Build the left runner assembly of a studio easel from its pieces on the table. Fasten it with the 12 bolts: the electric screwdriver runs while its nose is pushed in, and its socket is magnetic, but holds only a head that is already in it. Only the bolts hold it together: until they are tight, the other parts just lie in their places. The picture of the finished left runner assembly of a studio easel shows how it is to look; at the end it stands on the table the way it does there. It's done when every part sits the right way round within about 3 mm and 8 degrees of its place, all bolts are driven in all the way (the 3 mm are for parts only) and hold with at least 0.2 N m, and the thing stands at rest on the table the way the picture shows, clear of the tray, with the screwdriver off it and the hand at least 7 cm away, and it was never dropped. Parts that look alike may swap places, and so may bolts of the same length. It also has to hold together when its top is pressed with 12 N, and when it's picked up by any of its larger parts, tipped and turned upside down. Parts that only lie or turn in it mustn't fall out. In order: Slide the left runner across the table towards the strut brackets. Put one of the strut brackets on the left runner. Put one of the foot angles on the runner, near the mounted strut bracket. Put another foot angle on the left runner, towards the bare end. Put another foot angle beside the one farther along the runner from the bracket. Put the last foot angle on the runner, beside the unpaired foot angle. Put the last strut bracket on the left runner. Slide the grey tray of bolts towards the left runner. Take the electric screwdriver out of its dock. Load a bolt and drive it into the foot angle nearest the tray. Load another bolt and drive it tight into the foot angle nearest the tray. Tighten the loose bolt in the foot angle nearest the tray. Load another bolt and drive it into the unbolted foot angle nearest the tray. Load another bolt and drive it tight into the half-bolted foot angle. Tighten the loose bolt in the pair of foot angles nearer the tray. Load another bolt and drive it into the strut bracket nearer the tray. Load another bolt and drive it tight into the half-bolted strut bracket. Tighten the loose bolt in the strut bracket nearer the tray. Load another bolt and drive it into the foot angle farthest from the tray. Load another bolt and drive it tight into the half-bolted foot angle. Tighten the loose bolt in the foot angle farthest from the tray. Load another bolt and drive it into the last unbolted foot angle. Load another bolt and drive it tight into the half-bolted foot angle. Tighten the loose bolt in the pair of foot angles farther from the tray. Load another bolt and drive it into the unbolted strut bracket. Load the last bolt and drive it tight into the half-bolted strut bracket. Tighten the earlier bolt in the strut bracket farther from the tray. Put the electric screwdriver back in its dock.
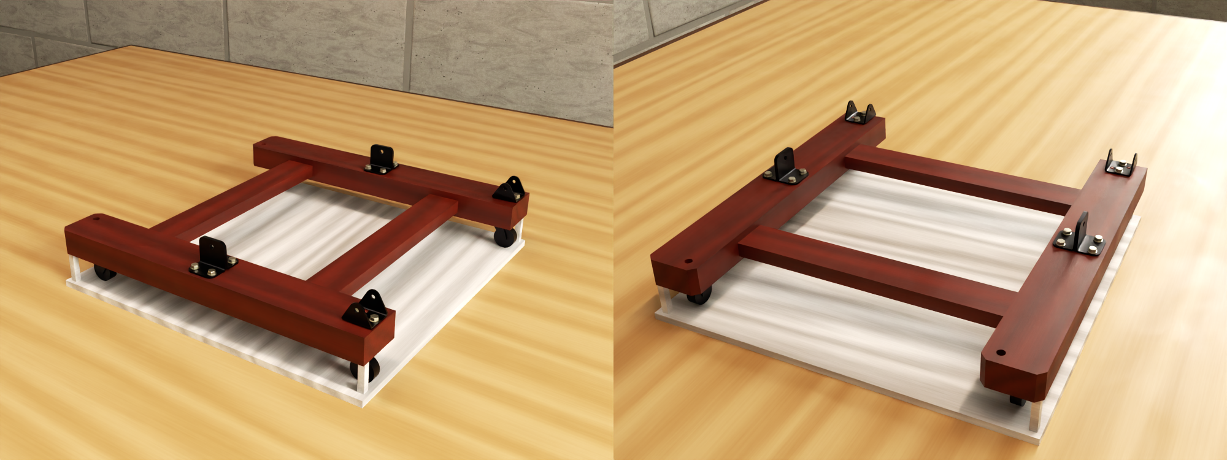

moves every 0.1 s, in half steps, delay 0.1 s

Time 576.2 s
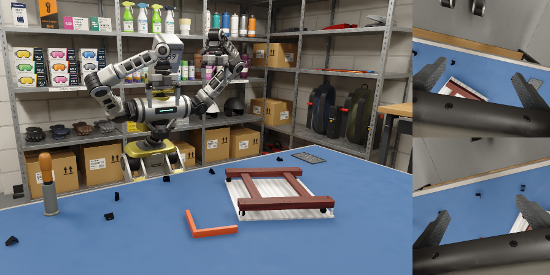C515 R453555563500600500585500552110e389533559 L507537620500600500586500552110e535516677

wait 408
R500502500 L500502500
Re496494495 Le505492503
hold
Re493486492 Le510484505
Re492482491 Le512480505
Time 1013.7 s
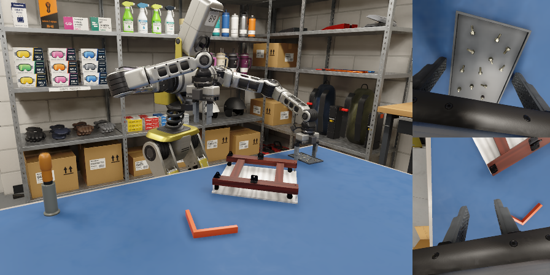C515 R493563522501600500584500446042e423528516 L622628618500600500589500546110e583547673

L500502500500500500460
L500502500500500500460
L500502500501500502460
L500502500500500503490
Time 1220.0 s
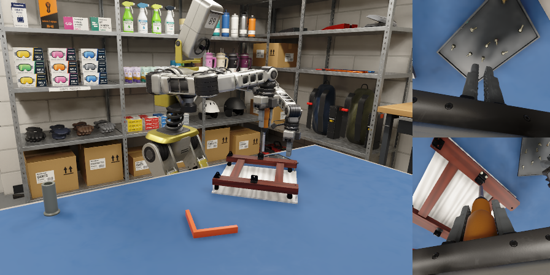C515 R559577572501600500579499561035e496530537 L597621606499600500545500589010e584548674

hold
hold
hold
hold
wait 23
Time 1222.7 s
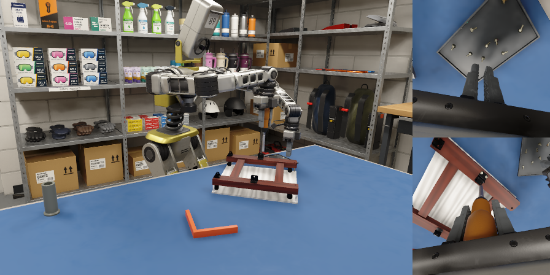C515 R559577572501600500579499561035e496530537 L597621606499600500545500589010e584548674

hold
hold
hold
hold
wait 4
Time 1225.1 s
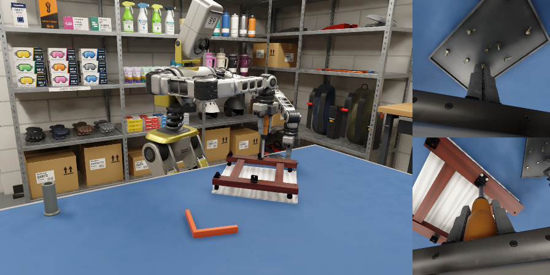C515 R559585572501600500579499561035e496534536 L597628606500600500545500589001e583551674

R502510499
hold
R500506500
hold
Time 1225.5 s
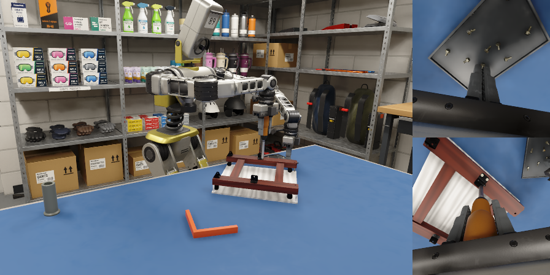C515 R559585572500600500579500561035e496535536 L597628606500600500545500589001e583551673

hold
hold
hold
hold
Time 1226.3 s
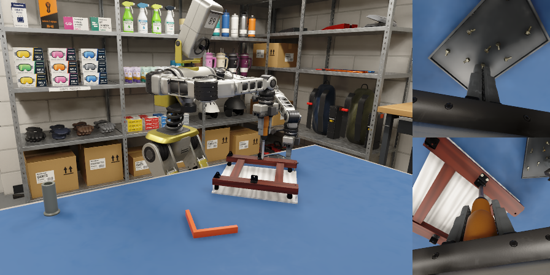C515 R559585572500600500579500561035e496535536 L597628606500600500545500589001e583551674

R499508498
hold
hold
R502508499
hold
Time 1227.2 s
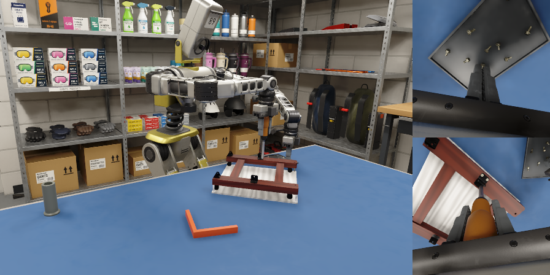C515 R559586572500600500579500561035e496535536 L597628606500600500545500589001e583551674

R500504500
R499500498
R500500500
R502500499
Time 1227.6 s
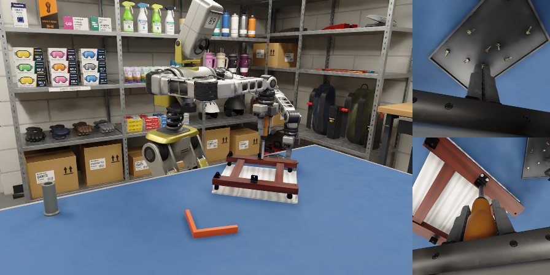C515 R559585572501600500579499561035e496535536 L597628606500600500545500589001e583551674

hold
hold
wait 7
L500496500
L500490500
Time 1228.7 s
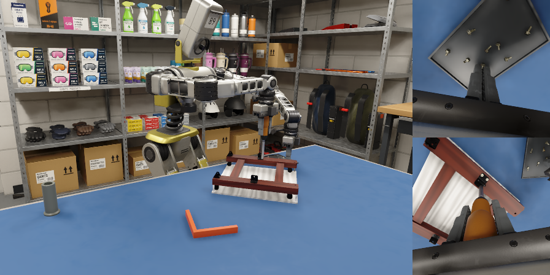C515 R559585572500600500579500561035e496535536 L597628606500600500545500589001e583551674

L494480500501498504500
R500498500 L489470499504492510500
L475464498507482520500
L458466494510472533500
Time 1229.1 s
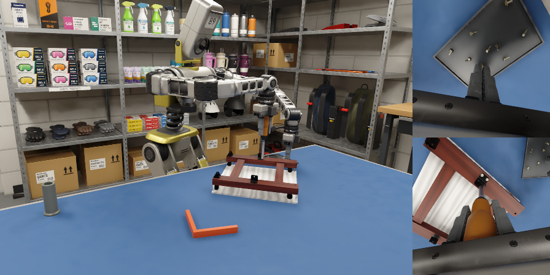C515 R559585572500600500579500561035e496535536 L596624606496600501542501591001e583550674

L444472491513464545500e497500476
R502494499 L436478487512458553500
R500486500 L432478485507454557500
R500474500 L429476482502452560500
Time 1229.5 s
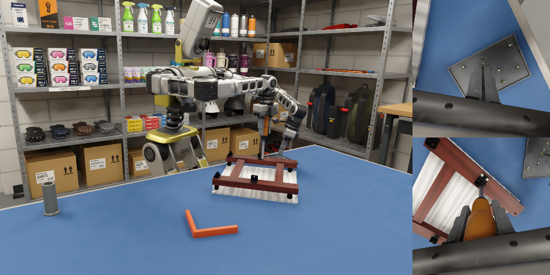C515 R559585572500600501579499561035e496534536 L584617604464593504516502599001e583550669

R498464507 L429474480496452559500
R496460517 L432474477492452560500
R492458533 L435472474486454560500
R487456552 L439472473481454557500e482540558
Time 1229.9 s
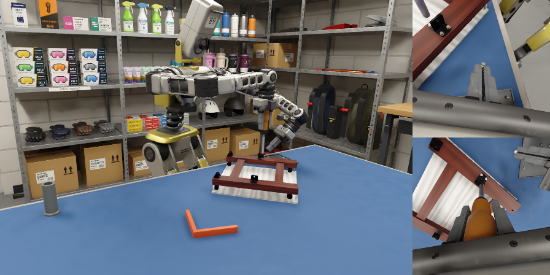C515 R559578574501600500579499561035e497531537 L569611600429568483479502598001e581558674

R483460568 L446474475480456550500
R481466575 L456474477479460542500
R484474561 L467480484482470531500
R490482540 L479488492487480519500
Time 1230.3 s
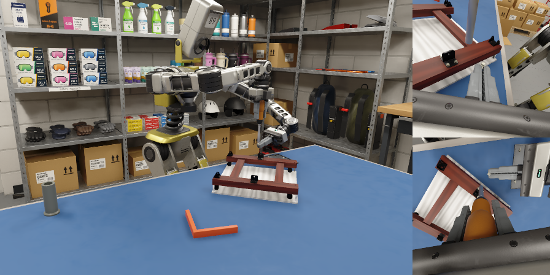C515 R555570588501600500579500561035e500526542 L557605594420533450447501585001e576567687

R496492520 L488494495494490511500
R498498507
hold
hold
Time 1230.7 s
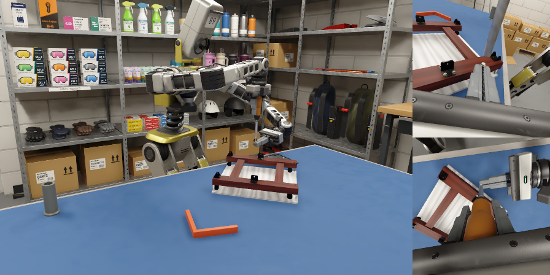C515 R554568593500600500579500561035e502525544 L554603593422521441439499580001e574570691

R500498500
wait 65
R499504498
R500510497
R500514497
R499514498
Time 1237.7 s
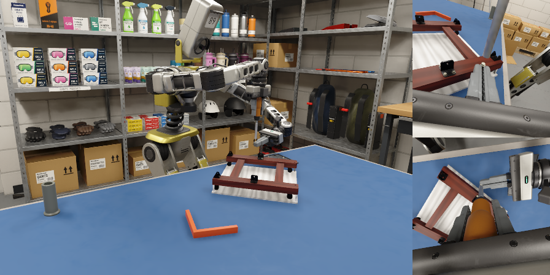C515 R554569593500600500579499561035e502526544 L554604593422522441440500580001e574570691

R499512498 L500498500
R500510500
R500506500
R500506500
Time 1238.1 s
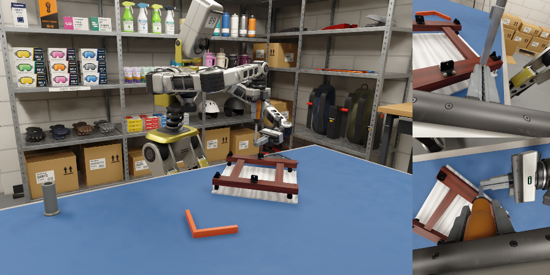C515 R554572593500600500579500561035e502527543 L554604593422522441440499580001e574570691

R500506500
R498506501
R498506501
R500508500
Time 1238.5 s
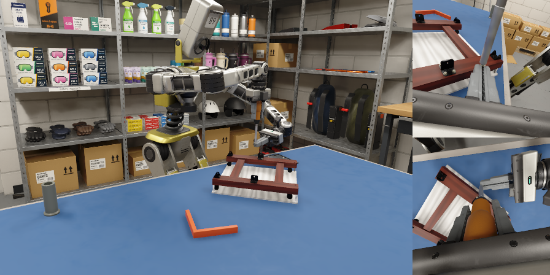C515 R554572593500600500579499561035e502528543 L554604593422523441440499580001e574570691

R500508500
R500510500
hold
R500510500
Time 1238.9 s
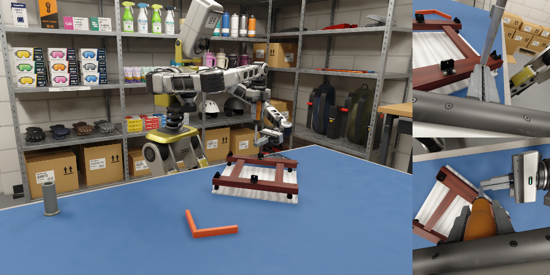C515 R554573593500600500579500561035e502528543 L554604593422523441440500580001e574570691

R499512498
hold
R499506498
R499502498
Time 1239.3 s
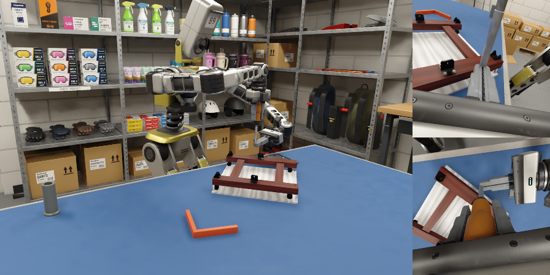C515 R554574593500600501579499561035e502528543 L554604593422523441440499580001e574570690

R500498500
R500496500
R500498500
hold
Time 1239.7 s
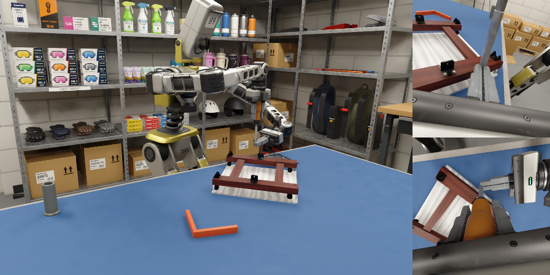C515 R554573593500600500579500561035e502528543 L554603593422522441440500580001e574570690

hold
hold
hold
hold
hold
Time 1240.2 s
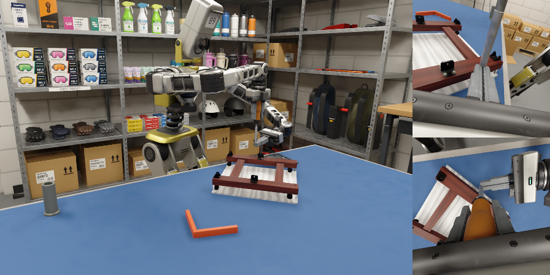C515 R554573593500600500579499561035e502528543 L554603593422522441440500580001e574570691

hold
hold
hold
hold
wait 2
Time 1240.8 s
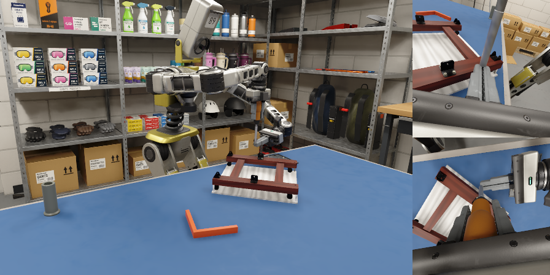C515 R554573593500600500579499561035e502528543 L554604593422522441440500580001e574570691

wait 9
L500500500500500500515
L500500500500500500508
hold
hold
hold
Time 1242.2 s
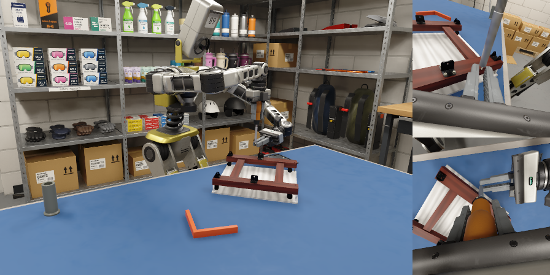C515 R554573593500600500579500561035e502528543 L554604593422522441440500580009e574570691

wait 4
R500496500
R500492500
R500486500
R500482500
R500480500
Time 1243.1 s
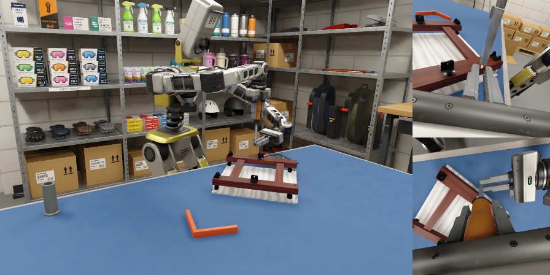C515 R554572593500600500579500561035e502527543 L554604593422522441440500580009e574570691

R500482500
R501488502
R501492502
hold
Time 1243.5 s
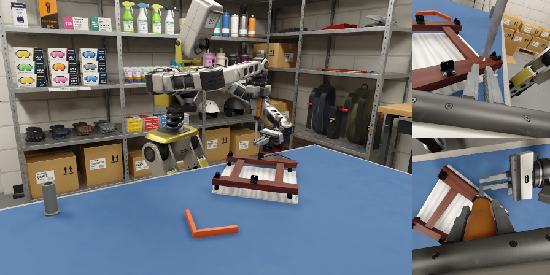C515 R554568593501600500579499561035e502525544 L554604593422522441440500580009e574570691

hold
hold
hold
hold
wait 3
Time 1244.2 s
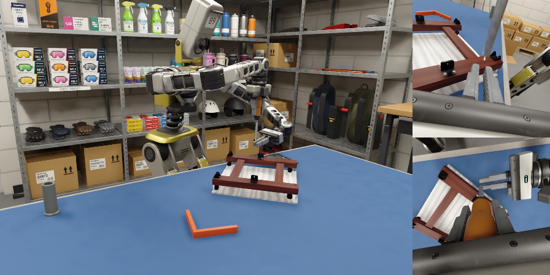C515 R554568593500600500579500561035e502525544 L554604593422522441440500580009e574570691

hold
hold
hold
hold
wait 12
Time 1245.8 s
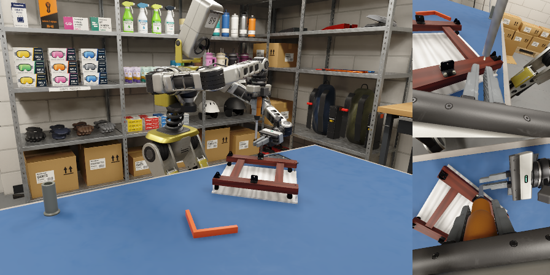C515 R554568593500600500579500561035e502525544 L554604593422522441440500580009e574570691

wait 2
R499500498 L501500502
R499502490 L508500506
R503504476 L516500512500504497500
R506508458 L523502517505514490500
R508514442 L527506519508526482500
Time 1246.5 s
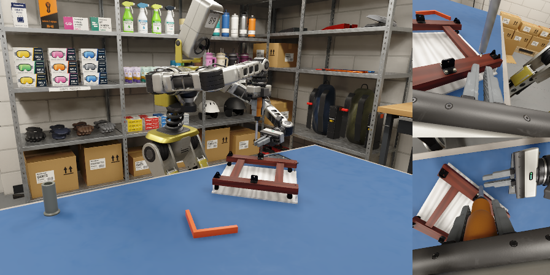C515 R554569590501600500579499561035e501526542 L555604594422523442440500580009e574569691

R510520433 L531512518512538474500
R510524433 L534520518514550464500
R508524445 L537522515514556456500
R506520461 L537524512512560453500
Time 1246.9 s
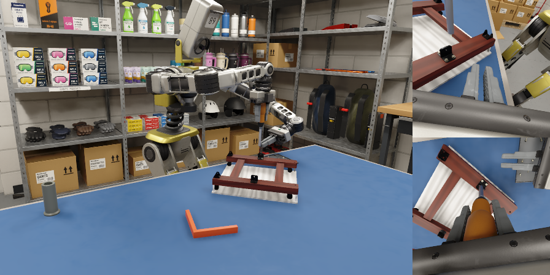C515 R556573576500600500579499561035e496529537 L562606599416542467465502594009e578564679

R503514479 L539524511506562452500e509458416
R501508492 L542526509502562451500
L545524506495560451500
R500500500 L546522505488560452500
